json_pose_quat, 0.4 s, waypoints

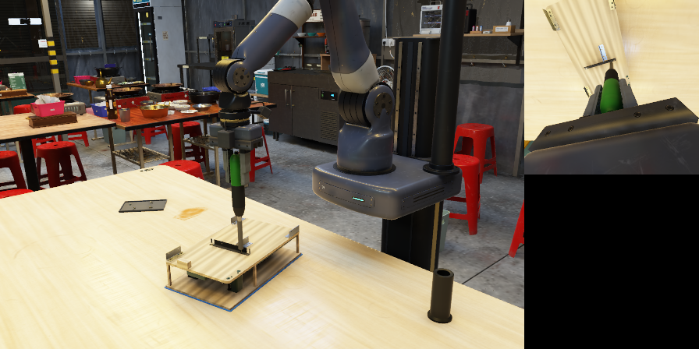R 445 -30 1016, 1 1 -100, -34 94 1, 30. Base. Camera 1016 822 1332, -57 -77 -29, -79 61 -3
{"arm": {"position": [0.445, -0.030, 1.016], "rotation": [0.004, -0.172, 0.985, 0.004], "gripper": 0.030}, "base": [0.000, 0.000, 0.000]}

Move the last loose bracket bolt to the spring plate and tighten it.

{"arm": {"position": [0.438, -0.023, 1.017], "gripper": 0.000}}
